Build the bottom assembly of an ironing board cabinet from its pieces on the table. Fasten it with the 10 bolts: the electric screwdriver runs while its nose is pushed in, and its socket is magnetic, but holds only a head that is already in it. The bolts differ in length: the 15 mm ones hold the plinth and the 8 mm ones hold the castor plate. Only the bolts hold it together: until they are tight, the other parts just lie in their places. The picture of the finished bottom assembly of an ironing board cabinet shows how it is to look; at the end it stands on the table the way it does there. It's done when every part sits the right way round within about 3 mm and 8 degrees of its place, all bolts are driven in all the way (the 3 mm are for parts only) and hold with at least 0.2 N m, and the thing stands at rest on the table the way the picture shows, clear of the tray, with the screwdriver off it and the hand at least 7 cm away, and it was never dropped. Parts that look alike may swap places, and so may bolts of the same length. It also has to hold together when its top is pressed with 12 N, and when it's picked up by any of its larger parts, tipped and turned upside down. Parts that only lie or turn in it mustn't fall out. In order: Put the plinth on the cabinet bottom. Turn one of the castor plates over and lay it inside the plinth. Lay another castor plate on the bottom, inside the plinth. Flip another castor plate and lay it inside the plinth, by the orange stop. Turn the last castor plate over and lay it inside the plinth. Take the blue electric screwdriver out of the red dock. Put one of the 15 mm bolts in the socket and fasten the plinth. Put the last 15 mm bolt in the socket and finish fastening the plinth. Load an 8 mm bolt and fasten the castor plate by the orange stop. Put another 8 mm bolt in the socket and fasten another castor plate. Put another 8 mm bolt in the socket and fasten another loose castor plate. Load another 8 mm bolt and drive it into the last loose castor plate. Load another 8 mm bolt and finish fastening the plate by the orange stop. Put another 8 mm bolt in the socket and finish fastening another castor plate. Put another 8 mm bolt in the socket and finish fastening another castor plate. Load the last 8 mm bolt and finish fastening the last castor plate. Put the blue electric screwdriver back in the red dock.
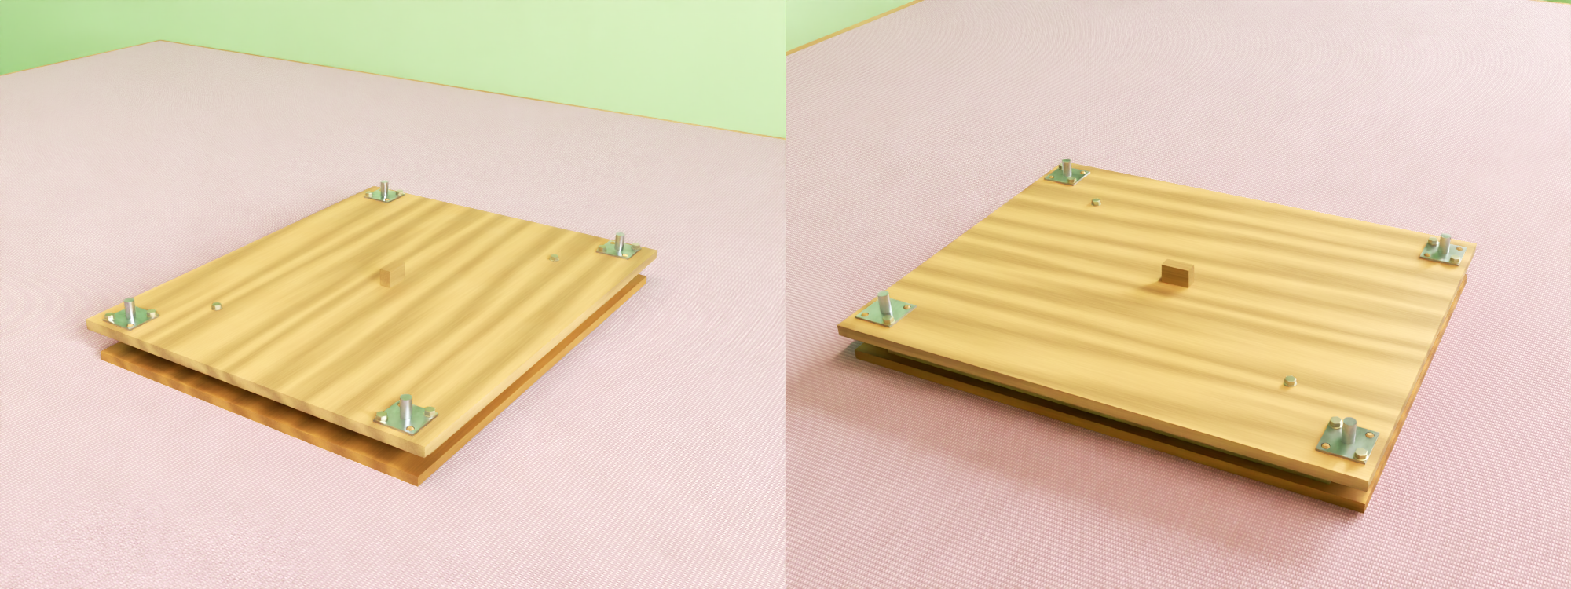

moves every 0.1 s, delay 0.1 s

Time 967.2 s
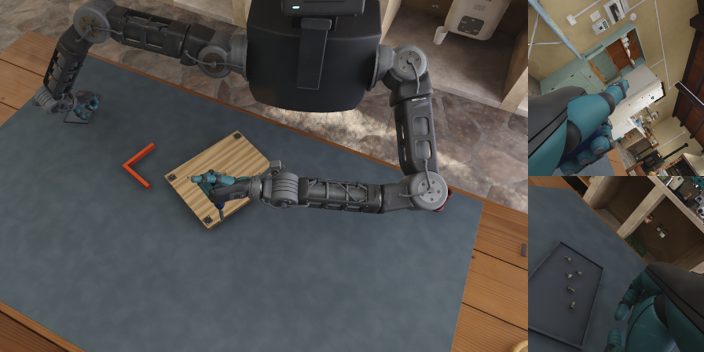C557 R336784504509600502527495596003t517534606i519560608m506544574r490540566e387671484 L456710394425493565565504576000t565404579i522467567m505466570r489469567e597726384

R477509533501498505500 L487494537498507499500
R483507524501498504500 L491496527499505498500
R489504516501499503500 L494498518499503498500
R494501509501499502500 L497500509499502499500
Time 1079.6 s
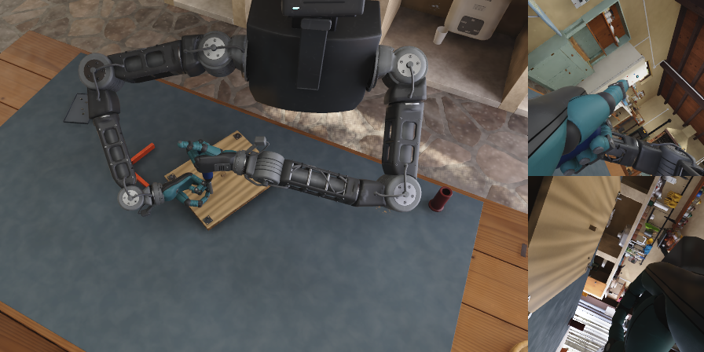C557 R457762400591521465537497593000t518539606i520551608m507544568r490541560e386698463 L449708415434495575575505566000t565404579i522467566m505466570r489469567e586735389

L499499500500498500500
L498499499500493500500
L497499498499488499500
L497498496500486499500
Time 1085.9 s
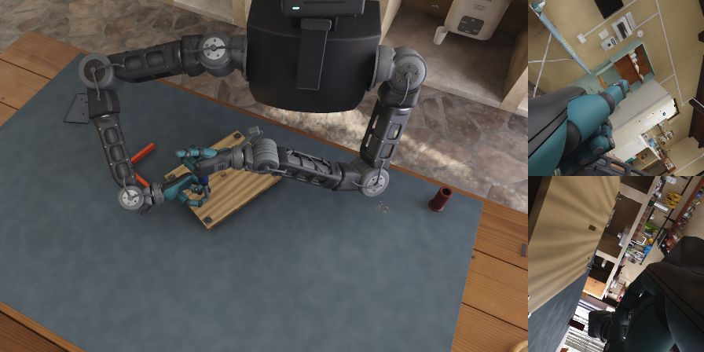C557 R457762400591521465537496593000t519539606i520551608m507544568r490541560e386698463 L443709408414494551551505586000t565404579i522467566m505466570r489469567e575758417

hold
L500501501
hold
Rt500502499 L500500501
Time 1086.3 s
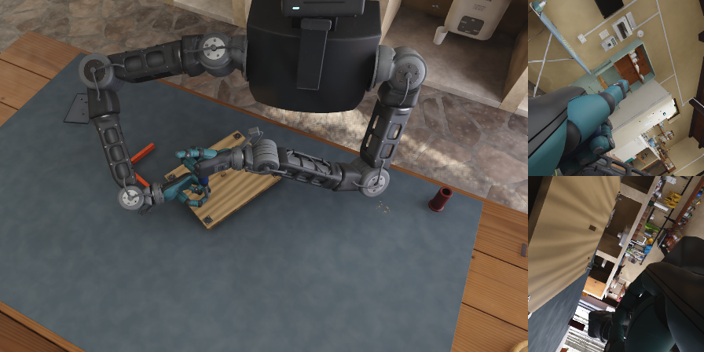C557 R457762400591521465537496593000t518539606i520551608m507544568r490541560e386698463 L443709408414494551551505586000t565404579i522467566m505466570r489469567e575758417

hold
L499499500
L499500500
L499500500
L499500499
hold
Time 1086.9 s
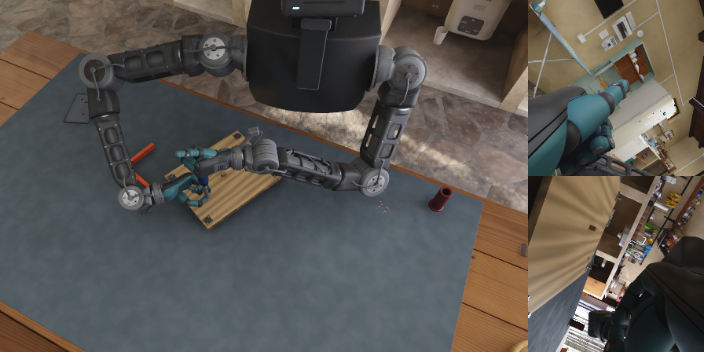C557 R457762400591521465537496593000t519539606i520551608m507544568r490541560e386698463 L443710408414494551551505586000t565404579i522467566m505466570r489469566e575758417

L500499499
hold
L501500499
L501500500
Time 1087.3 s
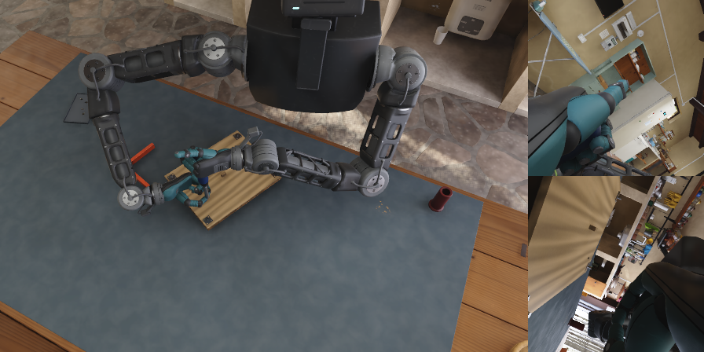C557 R457762400591521465537496593000t519539606i520551608m507544568r490541560e386698463 L443710408414494551551504586000t565404579i522467566m505466570r489469566e575758417

hold
Lr500498495
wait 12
Rt499502499 L499499500
L499497500e500497495
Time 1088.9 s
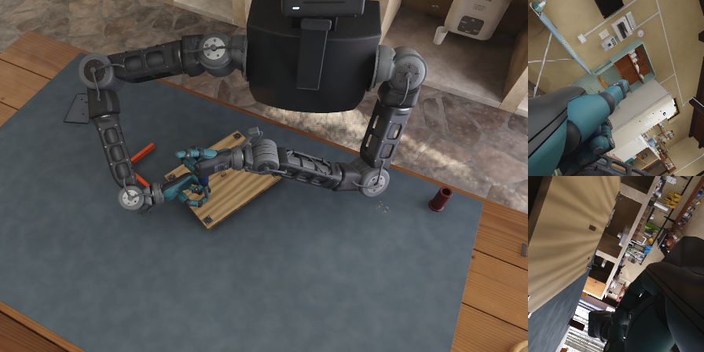C557 R457762400591521465537496593000t519539606i520551608m507544568r490541560e386698463 L443710408414494551551505586000t565404579i522467566m505466570r489470566e575758417

L500495500e501495492
L500494500e501495491
L500493500
L501493501499500499500
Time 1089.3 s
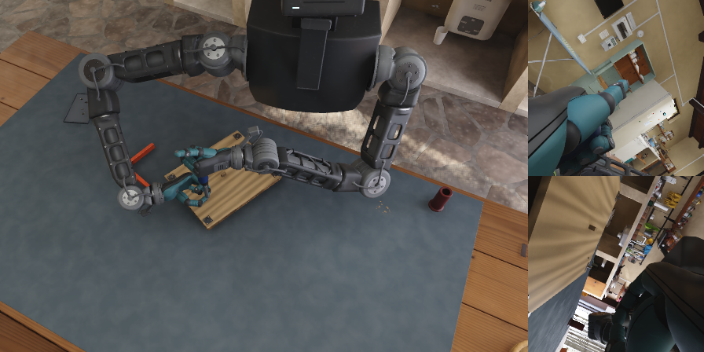C557 R457762400591521465537497593000t517539606i520551608m507544568r490541560e386698463 L443708408414494551551505586000t565404579i522467566m505466570r489470566e576757415

Ri500499500 L504495504
L508498507
R500501500t500502499 L510499509
Ri500498499 L509499508
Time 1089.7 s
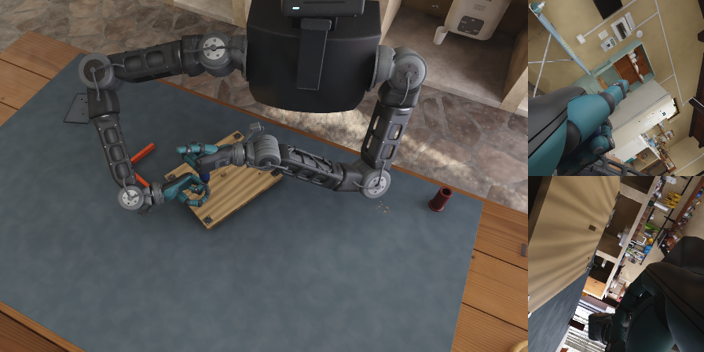C557 R457762400591521465537497593000t518539606i520550607m507544568r490541560e386698463 L444707410414495551551505586000t565404579i522467566m505466570r489470566e576757415

L505499505
L502500502
hold
hold
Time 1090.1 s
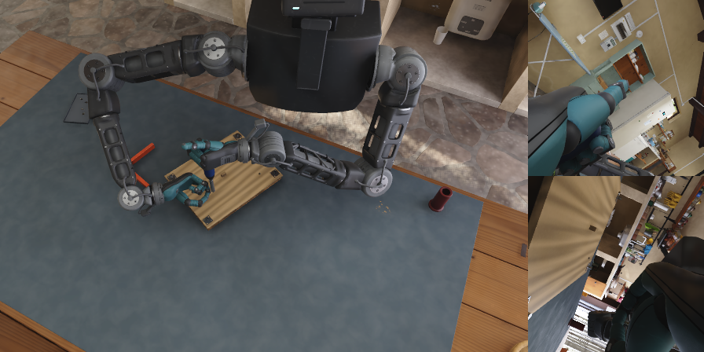C557 R457762400591521465537496593000t517539606i520550607m507544568r490541560e386698463 L447707412414495551551505586000t565404579i522467566m505466570r489470566e578758417

hold
hold
hold
hold
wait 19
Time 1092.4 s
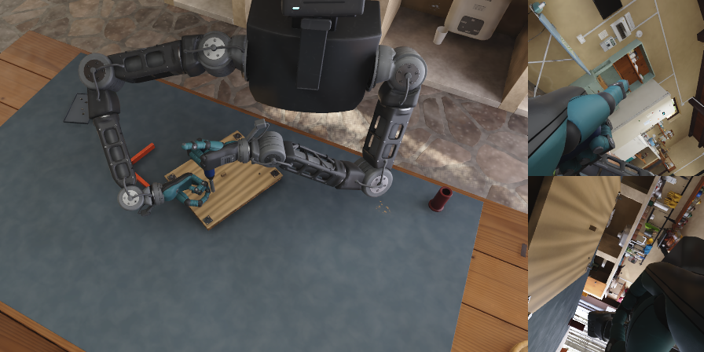C557 R457762400591521465537496593000t517539606i520550607m507544568r490541560e386698463 L447707412414495551551505586000t565404579i522467566m505466570r489470566e578758417

hold
hold
hold
hold
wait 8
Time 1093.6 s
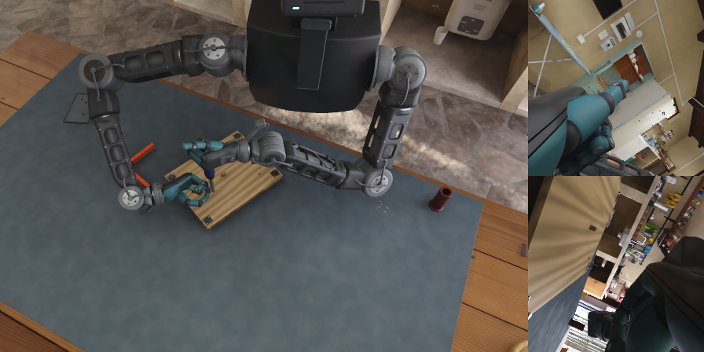C557 R457762400591521465537496593000t517539606i520550607m507544568r490541560e386698463 L447707412414495551551505586000t565404579i522467566m505466570r489470566e578758417

hold
hold
hold
hold
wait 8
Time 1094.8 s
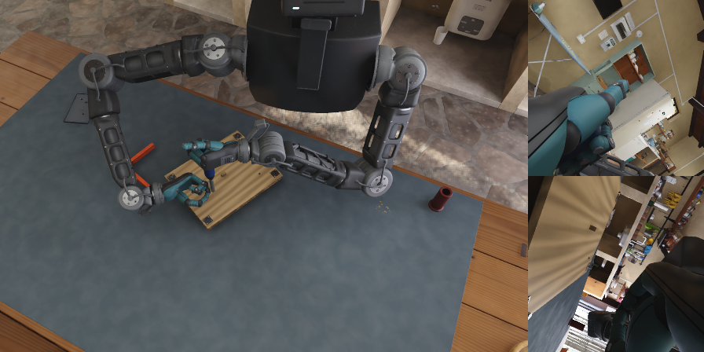C557 R457762400591521465537496593000t517539606i520550607m507544568r490541560e386698463 L447707412414495551551505586000t565404579i522467566m505466570r489470566e578758417

hold
hold
hold
hold
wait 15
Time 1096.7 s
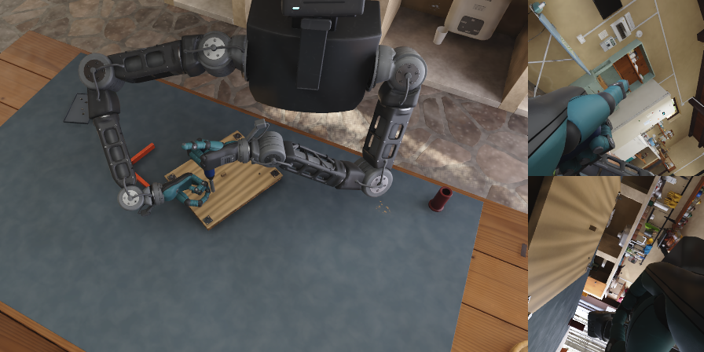C557 R457762400591521465537496593000t517539606i520550607m507544568r490541560e386698463 L447707412414495551551505586000t565404579i522467566m505466570r489470566e578758417

hold
hold
hold
hold
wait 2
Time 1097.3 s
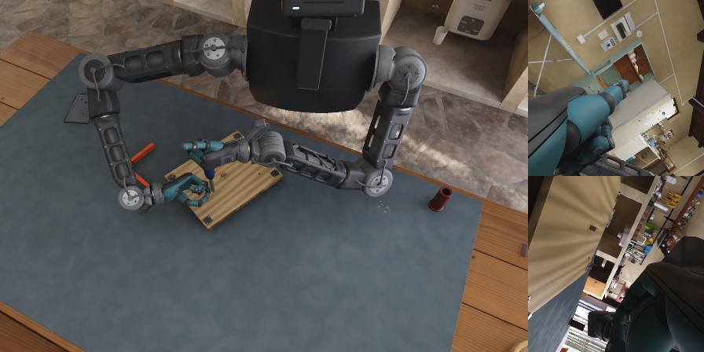C557 R457762400591521465537496593000t517539606i520550607m507544568r490541560e386698463 L447707412414495551551505586000t565404579i522467566m505466570r489470566e578758417

hold
hold
hold
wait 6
R498500501503502502500
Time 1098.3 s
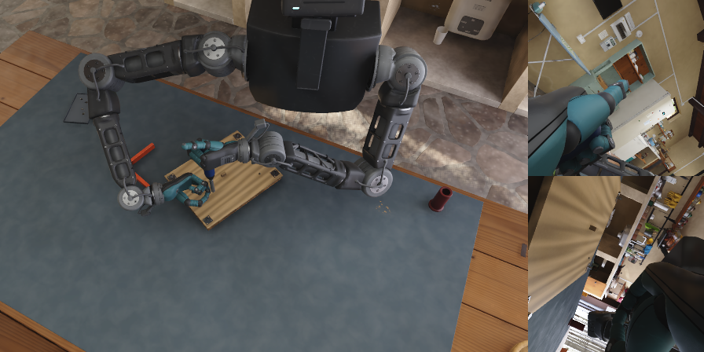C557 R457762400591521465537496593000t517539606i520550607m507544568r490541560e386698463 L447707412414495551551505586000t565404579i522467566m505466570r489470566e578758417

R494499503510506507500
R489499505517510511500i500499499
R487498506521512513500t501501500i500502500m499500502r500499503
R487498507523514513500t500498501i499506501r500499505 L502501503499501501500
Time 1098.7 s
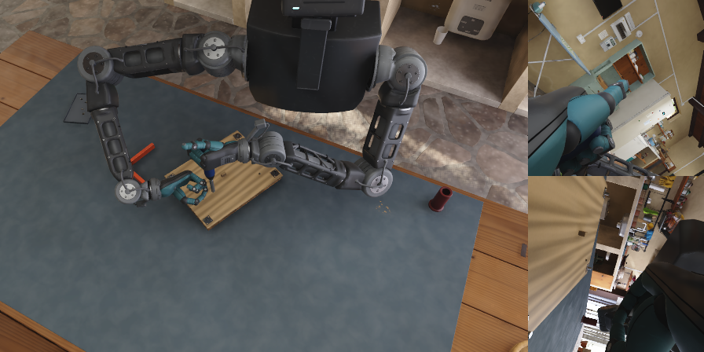C557 R454762401584537461547486587000t517540606i519550607m507544568r490541560e385696467 L447707412414495551551505586000t565404579i522467566m505466570r489470566e578758417

R487498507524515513500t500497501i499507501m500500502r500499505 L508504509497505504500
R486498507524516513500t500496501i499506501m500500502r500500504 L515508517496509507500
R487498507524516513500m500500502r500500502 L522511524495513509500
R487499507523517513500t500498500i500503500m500500502 L527513529496516509500
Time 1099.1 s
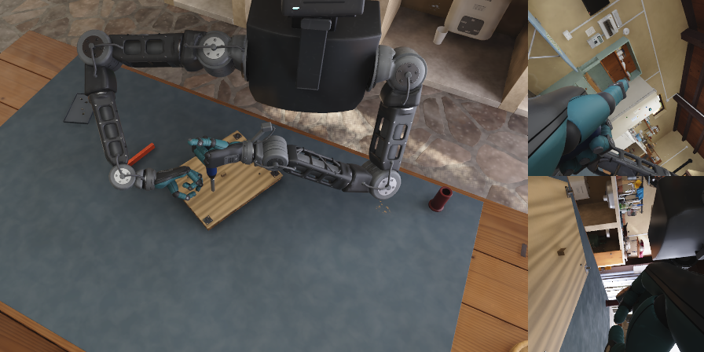C557 R448763404566565462568470567000t518537607i518557608m506544571r490540566e385690475 L451709417419490558557512581000t565404579i522467566m505466570r489470566e584757414

R487499507522518513500m500500502 L531515530497518507500
R486499507522519512500t500498500m500500502 L533515530499519505500
R487498507522520512500 L534514530500520502500e526446453
R488498508521521512500m500499501 L536513530501521499500
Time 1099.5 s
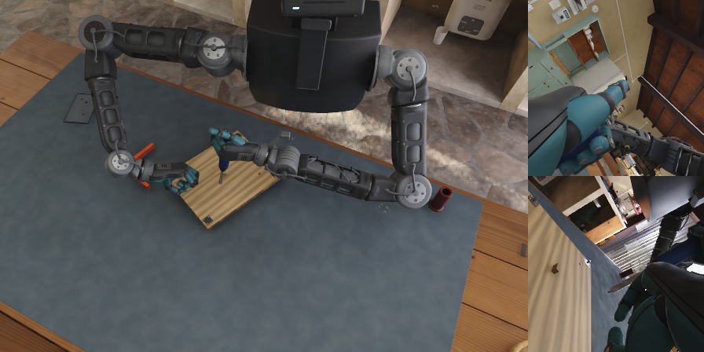C557 R441763408543586472588467535002t518535607i519560608m506544573r490540566e386685483 L465715431438485577574521564000t565404579i522467566m505466570r489470566e599745398

R488498509519523511500 L538512528500521497500r500498496
R487497509518524511500 L539511525499520496500
R487497510516524511500e507485521 L539511524498520494500
R487497510514525511500 L539510525497520493500t498499500
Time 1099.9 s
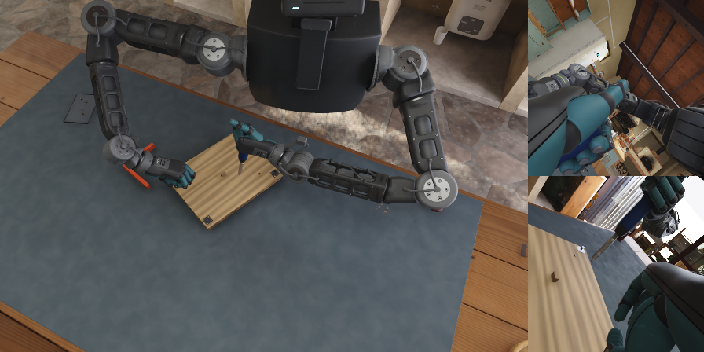C557 R435763413519598489598480492003t518534607i519560608m506543574r490540566e388677493 L484720444463487592591516539000t565404579i522467566m505466569r489470566e607717382

R489497511512526511500 L541508525497519491500t497499500m501497494
R491498511510524511500 L538509522496516491500t497499500
R493498509506518508500 L528513516496511492500t497499500
R495499505503511505500 L516516509497507494500t496498499m500497494
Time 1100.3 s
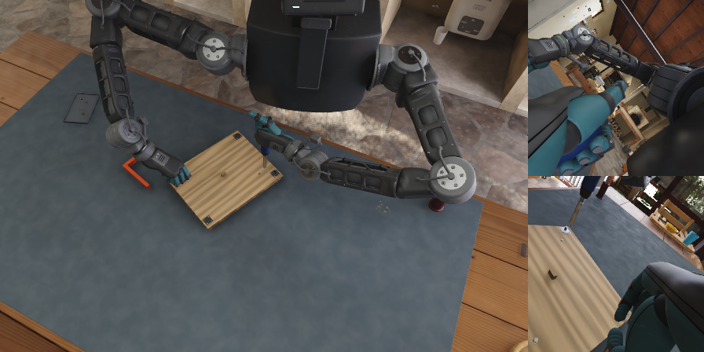C557 R431762417503600499592497461003t518534607i519560608m506543574r490540566e392670498 L498724452481492598598507519000t562403579i522467565m505466569r489470565e608702378

R497499502501505502500 L506515504t496498499
L501511501t496498499
L499506500499501500500t497499499
hold
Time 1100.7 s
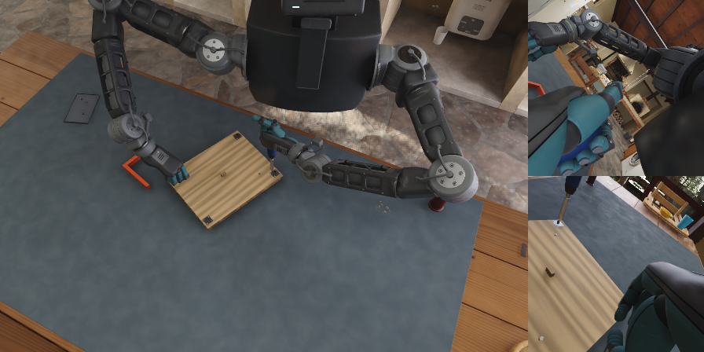C557 R429762418501600501589500455003t518534607i519560608m506543574r490540566e393667500 L501730453485494599599504515000t557401578i522467565m505467569r489470565e607699377

Lt498500500
hold
hold
hold
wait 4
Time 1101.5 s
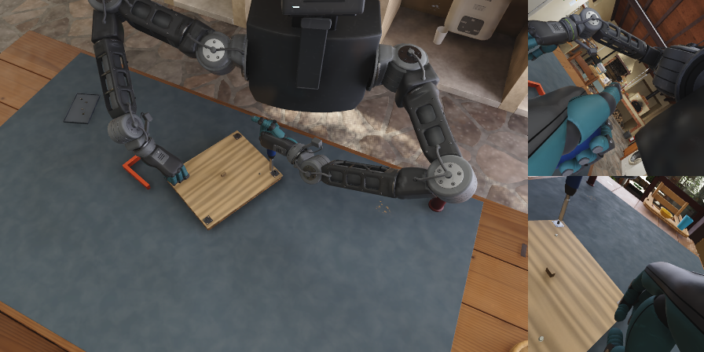C557 R429762418501600501589500455003t518534607i519560608m506543574r490540566e393667500 L501730454486494599599504515000t555400578i522467565m505467569r489470565e607699377

hold
hold
hold
hold
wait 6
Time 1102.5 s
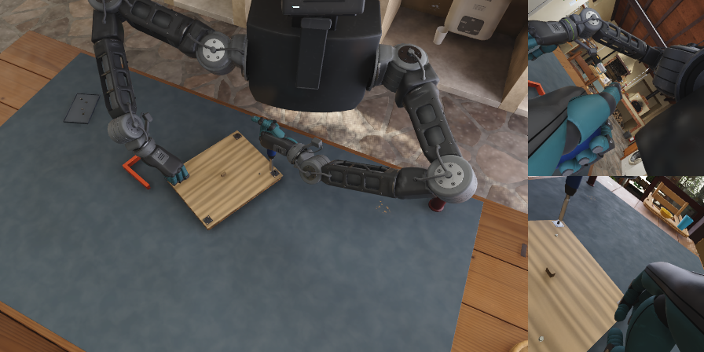C557 R429762418501600501589500455003t518534607i519560608m506543574r490540566e393667500 L501730454485494599599504515000t555400578i522467565m505467569r489470565e607699377

hold
hold
hold
hold
hold
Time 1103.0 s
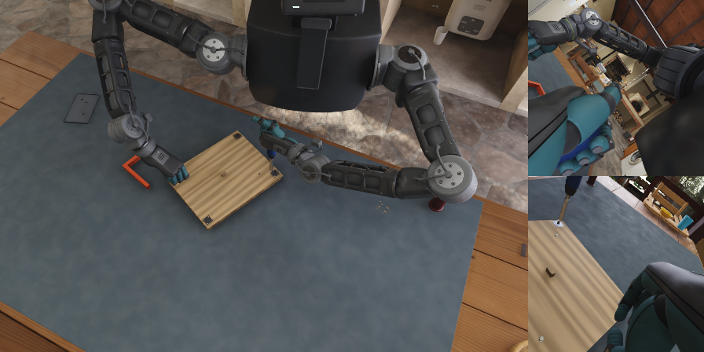C557 R429762418501600501589500455003t518534607i519560608m506543574r490540566e393667500 L501730454485494599599504515000t555400578i522467565m505467569r489470565e607699377

hold
hold
hold
hold
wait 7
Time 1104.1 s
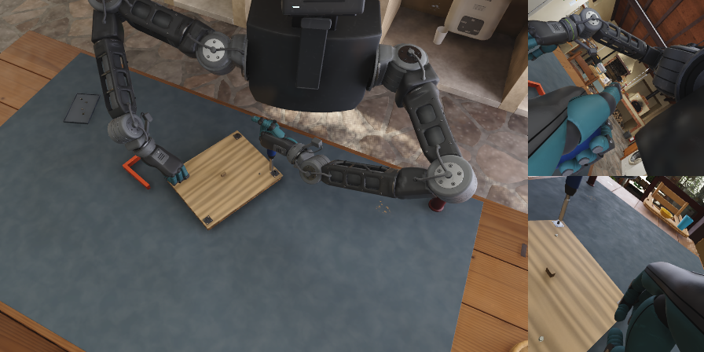C557 R429762418501600501589500455003t518534607i519560608m506543574r490540566e393667500 L501730454486494599599504515000t555400578i522467565m505467569r489470565e607699377

hold
hold
hold
hold
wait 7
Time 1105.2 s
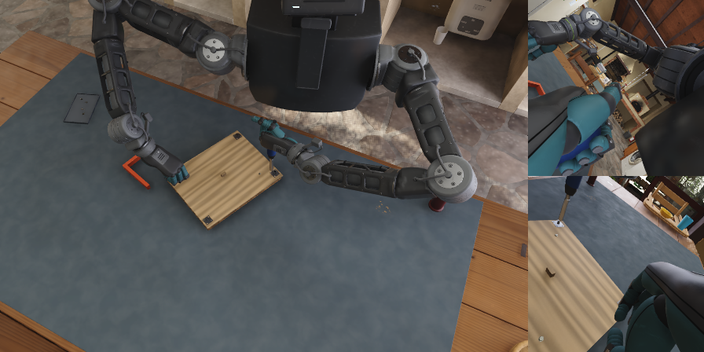C557 R429762418501600501589500455003t518534607i519560608m506543574r490540566e393667500 L501730454485494599599504515000t555400578i522467565m505467569r489470565e607699377

hold
hold
hold
hold
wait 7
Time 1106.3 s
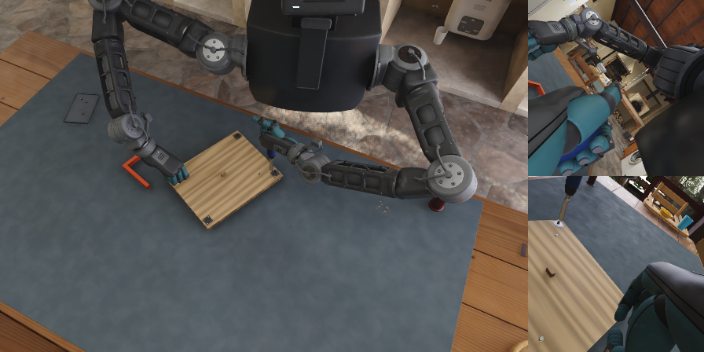C557 R429762418501600501589500455003t518534607i519560608m506543574r490540566e393667500 L501730454485494599599504515000t555400578i522467565m505467569r489470565e607699377

hold
hold
hold
hold
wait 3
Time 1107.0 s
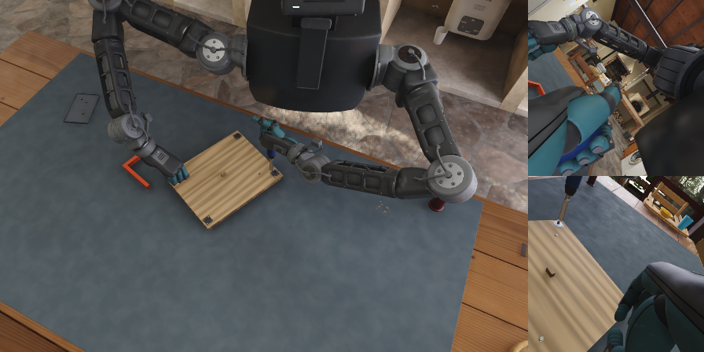C557 R429762418501600501589500455003t518534607i519560608m506543574r490540566e393667500 L501730454485494599599504515000t555400578i522467565m505467569r489470565e607699377

hold
L500500500
L500503501
L500506502
L500506502
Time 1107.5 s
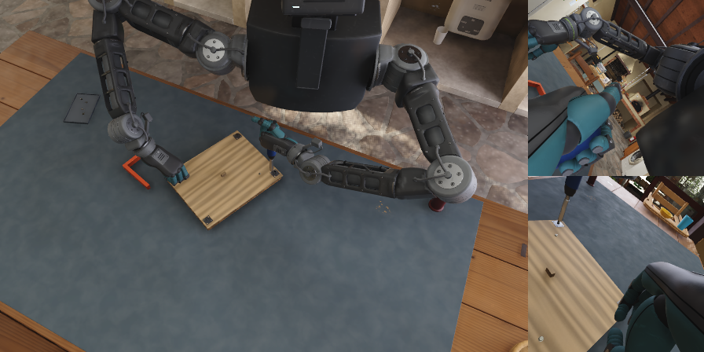C557 R429762418501600501589500455003t518534607i519560608m506543574r490540566e393667500 L501731454486494599599504515000t555400578i522467565m505467569r489470565e606700377

L500505501
L500503500
hold
hold
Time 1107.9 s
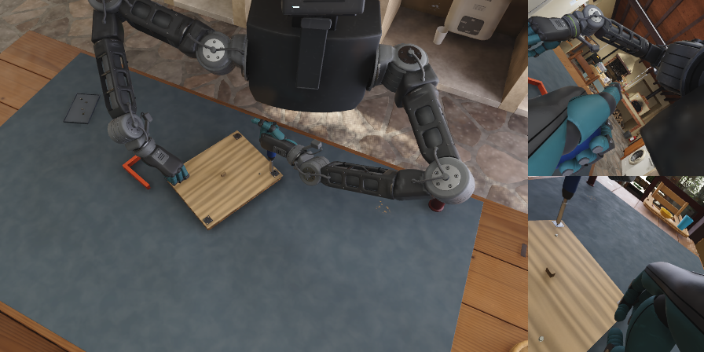C557 R429762418501600501589500455003t518534607i519560608m506543574r490540566e393667500 L501733454486494599599504515000t555400578i522467565m505467569r489470565e606702377

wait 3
L500500499
hold
hold
L499500500
hold
L500501500
hold
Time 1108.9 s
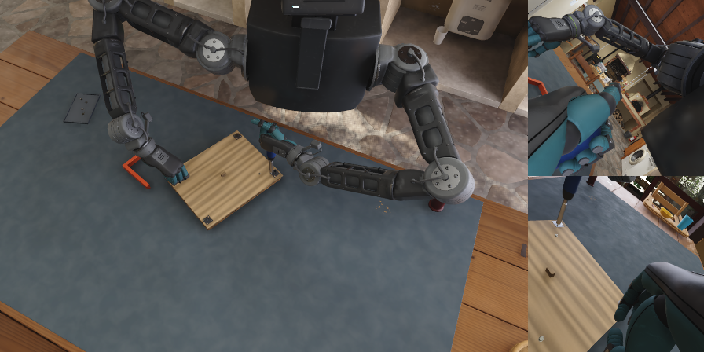C557 R429762418501600501589500455003t518534607i519560608m506543574r490540566e393667500 L501733454485494599599504515000t555400578i522467565m505467569r489470565e606702377

hold
hold
L500500500
hold
L500501500
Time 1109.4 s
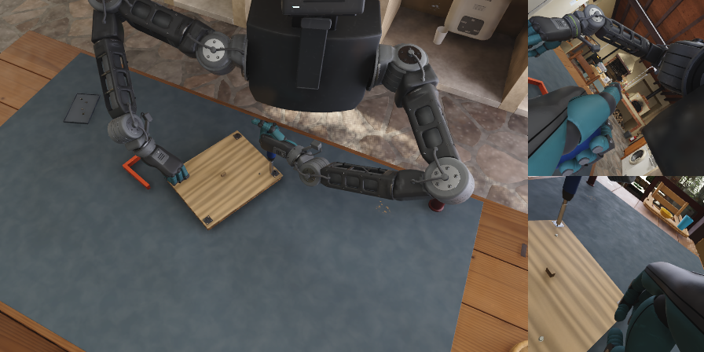C557 R429762418501600501589500455003t518534607i519560608m506543574r490540566e393667500 L501733454486494599599504515000t555400578i522467565m505467569r489470565e606702377

hold
hold
hold
L500500500
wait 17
L500501500
L500502500
L500503501
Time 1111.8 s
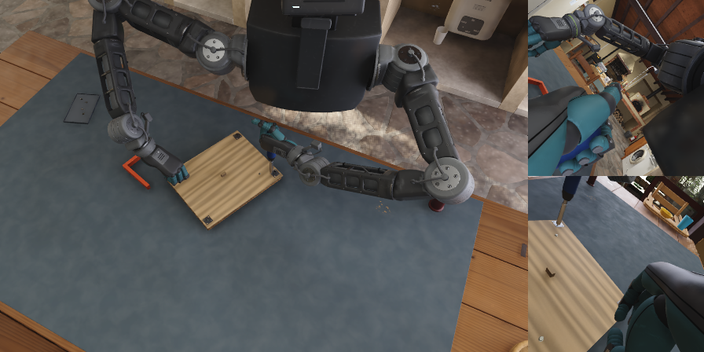C557 R429762418501600501589500455003t518534607i519560608m506543574r490540566e393667500 L501734454486495599599504515000t555400578i522467565m505467569r489470565e606702377

L500503501
L500503501
hold
L500503500
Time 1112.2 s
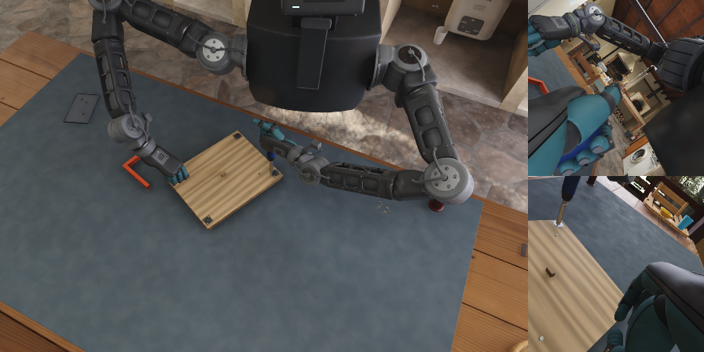C557 R429762418501600501589500455003t518534607i519560608m506543574r490540566e393667500 L501734455486496599599504515000t555400578i522467565m505467569r489470565e606702377

hold
L500502501
L501503501
L501503501
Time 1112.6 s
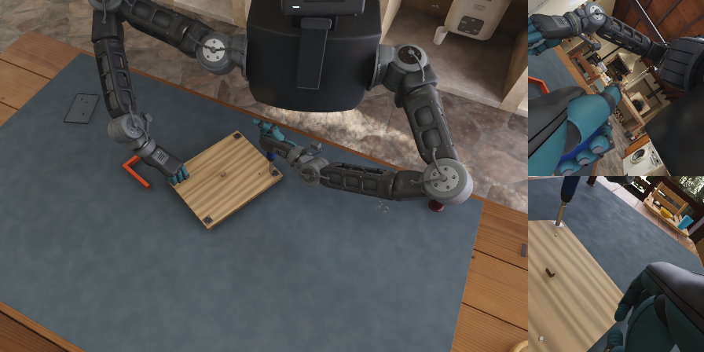C557 R429762418501600501589500455003t518534607i519560608m506543574r490540566e393667500 L501735455486495599599504515000t555400578i522467565m505467569r489470565e605703377

hold
L500503500
hold
L500503499
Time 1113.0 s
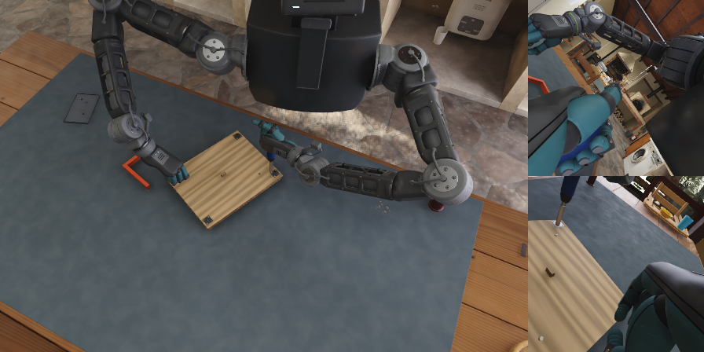C557 R429762418501600501589500455003t518534607i519560608m506543574r490540566e393667500 L501735455486496599599504515000t555400578i522467565m505467569r489470565e605703377

L500503498
hold
hold
L500503499
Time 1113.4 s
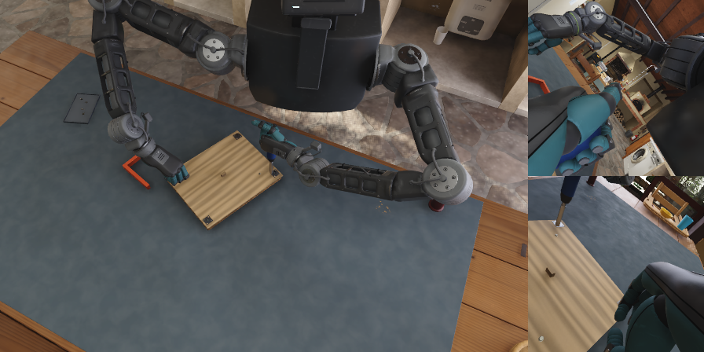C557 R429762418501600501589500455003t518534607i519560608m506543574r490540566e393667500 L501736455486496599599504514000t555400578i522467565m505467569r489470565e605703377

hold
L500503500
L500503500
hold
